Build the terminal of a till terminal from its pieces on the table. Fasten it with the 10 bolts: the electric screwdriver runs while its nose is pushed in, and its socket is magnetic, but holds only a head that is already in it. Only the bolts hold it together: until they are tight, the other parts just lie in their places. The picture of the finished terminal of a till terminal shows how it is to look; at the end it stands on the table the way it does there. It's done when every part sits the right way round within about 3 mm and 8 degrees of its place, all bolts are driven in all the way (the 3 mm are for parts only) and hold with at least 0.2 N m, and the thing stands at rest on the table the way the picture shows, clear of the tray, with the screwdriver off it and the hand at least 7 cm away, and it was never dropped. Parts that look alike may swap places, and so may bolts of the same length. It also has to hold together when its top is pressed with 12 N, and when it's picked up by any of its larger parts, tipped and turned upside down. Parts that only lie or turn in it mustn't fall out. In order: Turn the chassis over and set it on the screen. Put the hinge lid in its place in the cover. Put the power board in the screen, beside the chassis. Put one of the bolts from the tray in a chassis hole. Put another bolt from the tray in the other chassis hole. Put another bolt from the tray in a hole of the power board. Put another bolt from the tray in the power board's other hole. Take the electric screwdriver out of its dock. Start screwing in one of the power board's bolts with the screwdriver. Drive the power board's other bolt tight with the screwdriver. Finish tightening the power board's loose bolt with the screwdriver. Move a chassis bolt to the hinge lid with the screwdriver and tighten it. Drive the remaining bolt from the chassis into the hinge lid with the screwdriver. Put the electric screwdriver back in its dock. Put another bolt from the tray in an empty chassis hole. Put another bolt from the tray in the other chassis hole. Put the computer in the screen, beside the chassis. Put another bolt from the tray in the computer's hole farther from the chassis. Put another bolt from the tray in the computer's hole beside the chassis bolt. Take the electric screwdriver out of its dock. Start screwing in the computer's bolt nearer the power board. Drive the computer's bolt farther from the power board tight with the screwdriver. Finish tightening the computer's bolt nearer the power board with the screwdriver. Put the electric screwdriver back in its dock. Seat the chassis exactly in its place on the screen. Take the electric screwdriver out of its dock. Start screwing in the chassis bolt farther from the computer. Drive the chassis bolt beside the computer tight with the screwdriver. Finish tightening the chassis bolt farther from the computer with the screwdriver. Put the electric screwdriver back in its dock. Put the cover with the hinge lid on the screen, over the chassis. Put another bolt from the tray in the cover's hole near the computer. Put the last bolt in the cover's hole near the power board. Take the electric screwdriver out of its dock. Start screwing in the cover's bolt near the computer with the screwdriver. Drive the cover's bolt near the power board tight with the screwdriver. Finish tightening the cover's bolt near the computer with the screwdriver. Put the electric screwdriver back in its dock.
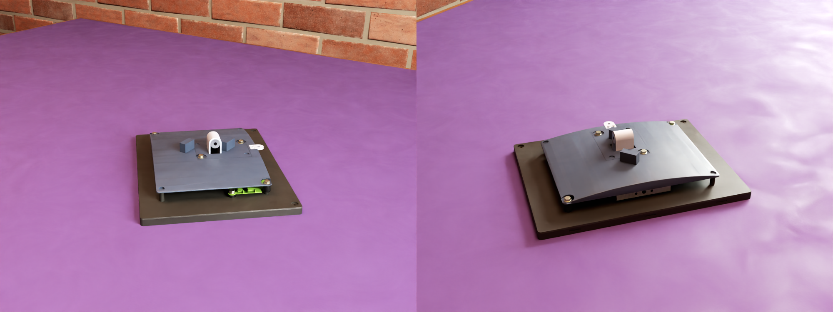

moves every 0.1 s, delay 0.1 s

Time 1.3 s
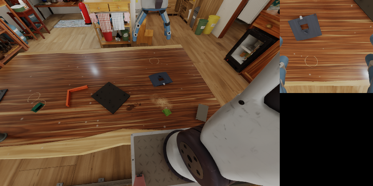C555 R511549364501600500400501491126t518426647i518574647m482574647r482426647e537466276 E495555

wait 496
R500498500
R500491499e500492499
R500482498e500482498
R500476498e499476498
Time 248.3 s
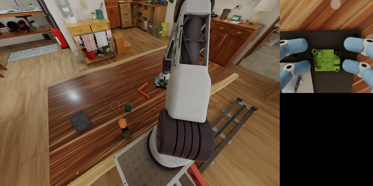C550 R551656408500600500401500516048t518468630i518532631m482532631r482468630e543512361 E466550

R500492500
R500493501
R500495501e502495501
hold
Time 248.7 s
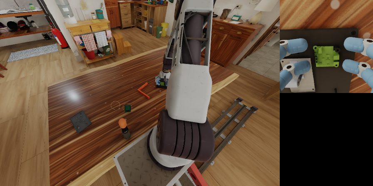C550 R551653408500600500401500516048t518468630i518532631m482532631r482468630e543510360 E466550

hold
R498503500
hold
hold
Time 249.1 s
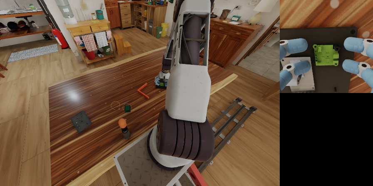C550 R550655409500600500401500516048t518468630i518532631m482532631r482468630e542512361 E466550

R500500500
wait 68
R500494500
R499486500t500499502i500502502m500502502r500499502
R495473498500498500500t500495507i500506507m500505507r500495507
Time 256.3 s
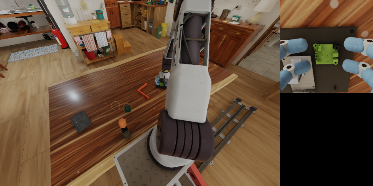C550 R550652409500600500401500516049t518468631i518532631m482532631r482467631e542510360 E466550

R489464494500497500500t500493511i500508511m500508511r500493511
R475463487500493500500t500490513i500510513m500510513r500494512
R461471481500488500500t500489509i500510509m500510509r500490509
R452482478500482500500t500489505i500510505m500510505r500489506
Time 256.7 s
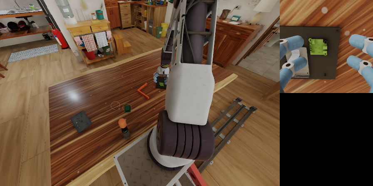C550 R540639405500600500400500505072t518456645i518545645m482545645r482458644e535498351 E466550

R451492476499479500500t500489502i500510502m500510502r500488503
R450499475499476500500t500489501i500511501m500511501r500489501
R449500473500474500500t500489500i500511500m500511500r500489500
R449500471500474501500t500489500i500511500m500511500r500488500
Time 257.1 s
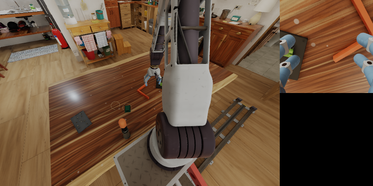C550 R519637394501600500404501472099t518442647i518557647m482557647r482443647e522493345 E466550

R451501471500474501500t500489499i500511499m500511499r500488499
R452500472500474501500t500488500i500511500m500511500r500489500
R451500473500474500500t500490500i500510500m500510500r500491500
R451500472499474500500t500495500i500506500r500494500
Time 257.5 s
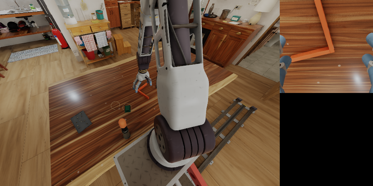C550 R498637382500600501421501438126t518427647i518572647m482572647r482428647e510490340 E466550

R451500471499474500500
R451501471500474501500
R451502471500474501500
R451502471500475501500
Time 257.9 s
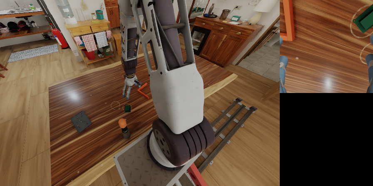C550 R478637370500600500450500413126t518426647i518574647m482574647r482426647e497489334 E466550

R451501473500475500500
R452501473500474500500
R453501472499474501500
R452500472499474501500
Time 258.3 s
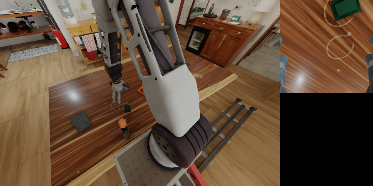C550 R457638359500600500485500401126t518426647i518574647m482574647r482426647e484490327 E466550

R449499473500474500500
R448498474500474500500
R449497474499474501500
R450498473499475501500
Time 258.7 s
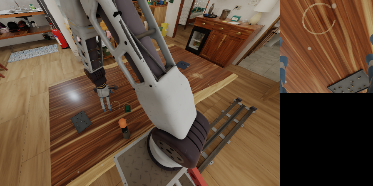C550 R436637348500600500523500403126t518426647i518574647m482574647r482426647e473492318 E466550

R451500472500477501500
R451501472500480501500
R450501473500484500500
R452504475500490500500
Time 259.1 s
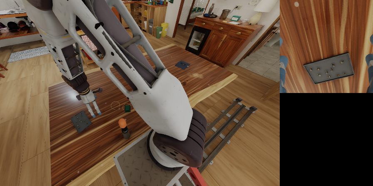C550 R415637336500600500551500414126t518426647i518574647m482574647r482426647e462496310 E466550

R457509477500495501500
R472512485
R487513492
R497509497
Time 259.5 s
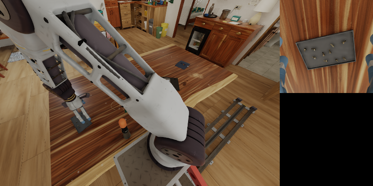C550 R403641330500600501555501416126t518426647i518574647m482574647r482426647e455501307 E466550

hold
hold
hold
hold
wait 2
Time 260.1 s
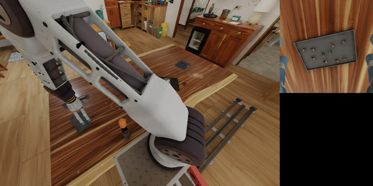C550 R403642329499600500554501416126t518426647i518574647m482574647r482426647e454503307 E466550

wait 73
Rt500502500i500498500m500498500r500502500
R499501498500499500500t500506500i500495500m500494500r500506500
R499502495t500509500i500492500m500491500r500509500
R498502494500497499500t500510500i500490500m500490500r500510500
R499502494500496499500t500509500i500489500m500490500r500510500
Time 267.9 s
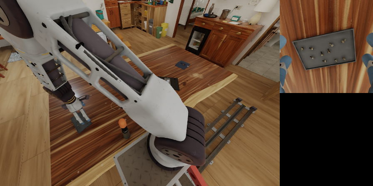C550 R402643328500600500556501417114t518435647i518565647m482565647r482435647e453503306 E466550

R499502494501494499500t500507500i500489500m500490500r500510500
R499502494502493499500t500506500i500490500m500490500r500511500
R498502494502492499500t500505500i500489500m500490500r500511500
R497501495501491499500t500506500i500489500m500490500r500511500
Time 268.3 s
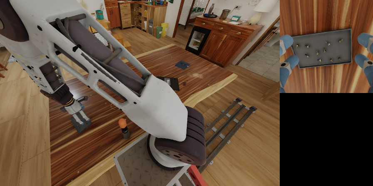C550 R402644325501600502564501423092t518444647i518552647m482552647r482448647e452504304 E466550

R497502495501491499500t500507499i500489496m500490497r500511495
R497502494501491499500t500508500i500489492m500489493r500511491
R497502494501491499500t500508499i500490488m500489489r500511487
R496502494502491499500t500509495i500490487m500490486r500510488
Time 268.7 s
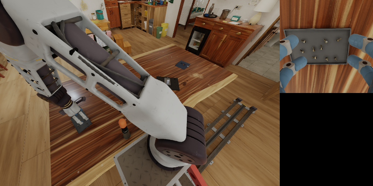C550 R400644323502600504574501432068t518453647i518537640m482538641r482463638e450504302 E466550

R497503495502491499500t500509492i500490491m500491490r500510492
R497502495501491499500t500509489i500490495m500491494r500510496
R498502495501491499500t500509489i500490499m500490499r500510499
R497503494501491499500t500509492i500490500m500489500r500511500
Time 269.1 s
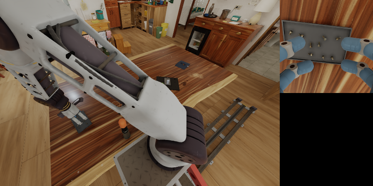C550 R399645321503600506581501441046t518464637i518526631m482528631r482474631e449505301 E466550

R497504495501491499500t500508496i500489500m500489500r500511500
R497504496501491499500t500507499i500490500m500489500r500507500
R497503495502491499500t500506500i500495500m500495500r500505500
R497503494502491500500t500506500i500496500m500495500r500504500
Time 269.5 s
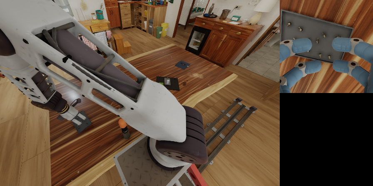C550 R398647319504600509589501454023t518475631i518514631m482514631r482485631e447506298 E466550

R498503494501492500500t500507500
R499504496501492499500t500509500
R498504496501493499500
R497505495501494499500t500506499
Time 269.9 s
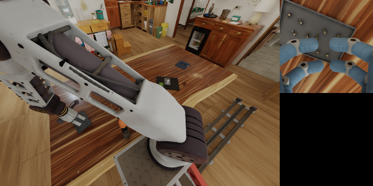C550 R397648317503599511593501463013t518484631i518512631m482512631r482488631e446507297 E466550

R498505496500496499500t500501499i500497499m500497499r500503499
R498506496500497500500t500503497i500493496m500493496r500507496
R499508496t500501500i500501500m500501500r500499500
R499512495i500502501m500502501r500498501
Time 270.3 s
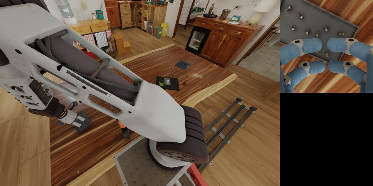C550 R396651315503599511595501469004t518488629i518508629m482508629r482492628e444509295 E466550

R499513498i500504502m500504502r500496502
R498511499
R499506500
R500502500
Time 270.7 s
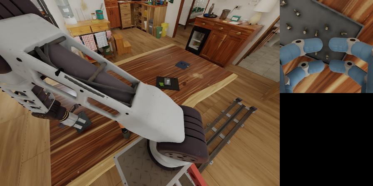C550 R396655314503599511595500469008t518488631i518511630m482511631r482488630e442512295 E466550

hold
hold
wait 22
R501502500
R501504501
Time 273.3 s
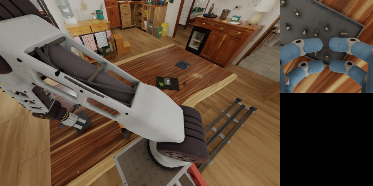C550 R396656314503599511595501469008t518488631i518512630m482512631r482488630e442513296 E466550

R500507501
R499508501
R500509500e499509502
R500509500
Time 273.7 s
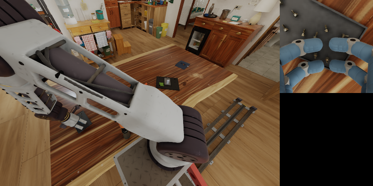C550 R396658315503599511595501469008t518488631i518512630m482512631r482488630e441514296 E466550

R501507500
R501501498
hold
hold
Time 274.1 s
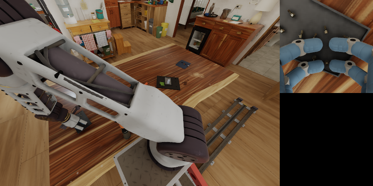C550 R397658313503599511595501469008t518488631i518512630m482512631r482488630e441514295 E466550

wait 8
R500501500
R500502500
hold
hold
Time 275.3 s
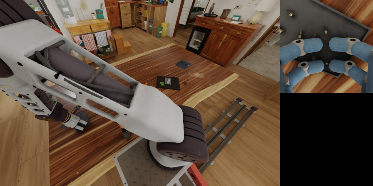C550 R397658313503599511595501469008t518488631i518512630m482512631r482488630e441514295 E466550

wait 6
R500501500
R500502500
hold
hold
hold
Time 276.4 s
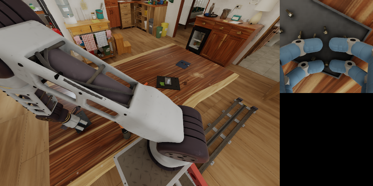C550 R397659313503599511595501469008t518488631i518512630m482512631r482488630e440515295 E466550

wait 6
Rt500501500
Rt500505500i500496500m500496500r500503500
Rt500506500i500495500m500495500r500505500
Ri500495500m500495500
Rt500504500i500495500m500495500r500505500
Rt500500499i500498498m500497498r500502498
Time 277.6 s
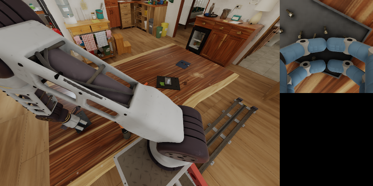C550 R397659313503599511595501469000t518493631i518508631m482509631r482491631e440515295 E466550

Rm500497497r500503497
Ri500498497
Ri500498499m500497498
hold
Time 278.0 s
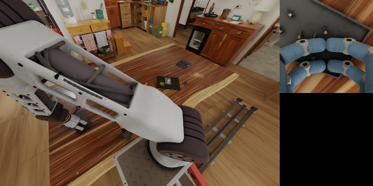C550 R397659313503599511595501469000t518493630i518507629m482508630r482491630e440515295 E466550

hold
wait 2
R500499499
R501496499
R501494499
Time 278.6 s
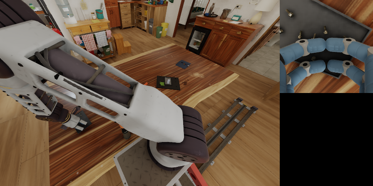C550 R397659313503599511595501469000t518493630i518506630m482509630r482491630e441514295 E466550

R500494500
R499496501
hold
hold
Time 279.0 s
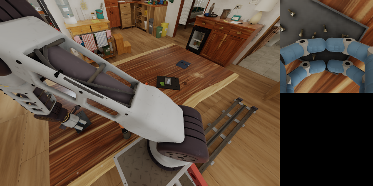C550 R397657313503599511595501469000t518493630i518506630m482508630r482491630e442513295 E466550

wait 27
R500496500
R500490500
R502480502500501499500
R505470505500503499500
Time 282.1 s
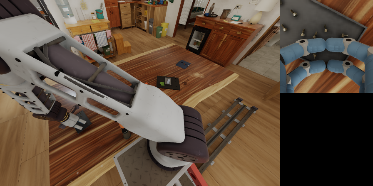C550 R397655313503599511595501469000t518493630i518506630m482509630r482491630e442511295 E466550

R514468509498508499500
R524473514497514498500
R532482518495521497500
R535488519494527496500
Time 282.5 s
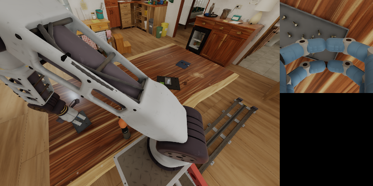C550 R402643317506599509591498458000t518493630i518506630m482508630r482491630e450502297 E466550

R537493520492532495500
R538496520492534494500
R537498520491535494500
R537499519491535495500
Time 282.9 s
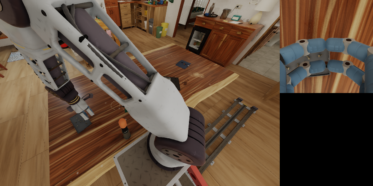C550 R420639326513599492559486421000t518493630i518506630m482508630r482491630e459498309 E466550

R537499519491535495500
R536499518491534495500
R535500517490534495500
R535499518490534495500
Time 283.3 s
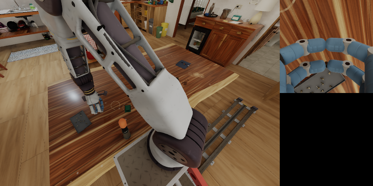C550 R433639332512596475519473405000t518493630i518506630m482508630r482491630e466498319 E466550

R535499518490534496500
R535499518490534496500
R534500518489534497500
R533500519488533497500
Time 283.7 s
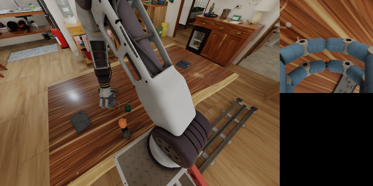C550 R449638339498590456465458416000t518493630i518506630m482508630r482491630e481498335 E466550

R531500520488533497500
R529500520489533498500
R528499521489533499500
R527497523488533499500
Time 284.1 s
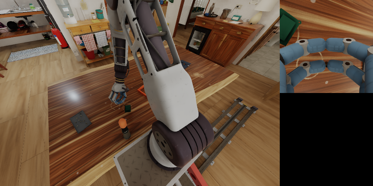C550 R462638347477582448430449450000t518493630i518506630m482508630r482491630e495500346 E466550

R527497524487533499500
R528498524487533500500
R528499525488533501500
R528499525488532502500
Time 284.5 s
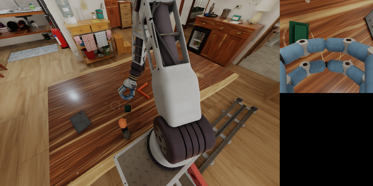C550 R472636357452573451417444498000t518493630i518506630m482508630r482491630e512504355 E466550

R528499525488532503500
R530499525488532503500
R530500526488532504500
R529500527489532505500
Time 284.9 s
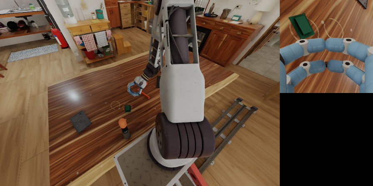C550 R484636368430563467430445545000t518493630i518506630m482508630r482491630e530507359 E466550

R529499528489532505500
R529497528489532506500
R530497528490532507500
R532498526490532507500
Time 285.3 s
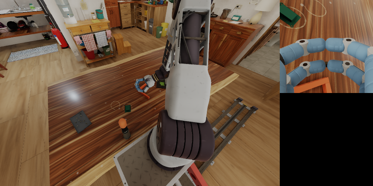C550 R495635381415553494464451579000t518493630i518506630m482508630r482491630e546511360 E466550

R532499525490532508500
R531499526491531508500
R530499527493531509500
R531499527493532509500
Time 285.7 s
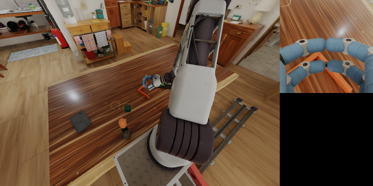C550 R508634393414544526508462592000t518493630i518506630m482508630r482491630e557514358 E466550

R533500527494532510500
R534500528494531510500
R535499529495531510500
R536498527496532510500
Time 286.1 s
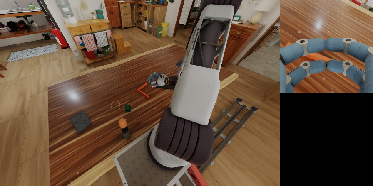C550 R521633404426538555548473583000t518493630i518506630m482508630r482491630e563516358 E466550

R535498527498532510500
R534499528498532510500
R534500528499531510500
R534500526500530509500
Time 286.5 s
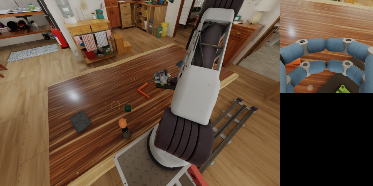C550 R539632418456531584586488549000t518493630i518506630m482508630r482491630e563519359 E466550

R534501525501526508500
R533503525501521506500
R533507524501514504500
R531511523501508502500
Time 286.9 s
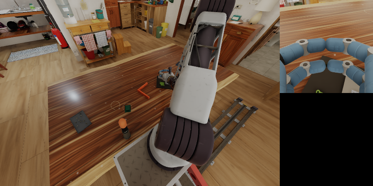C550 R552633427481528594598498520000t518493630i518506630m482508630r482491630e562521362 E466550

R524518518500504501500
R513523512
R506521506
R502514503
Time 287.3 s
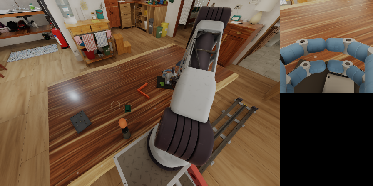C550 R562640435488527595599500513000t518493630i518506630m482508630r482491630e566529364 E466550

R500506501
hold
R500500500
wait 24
R500500500499500500500
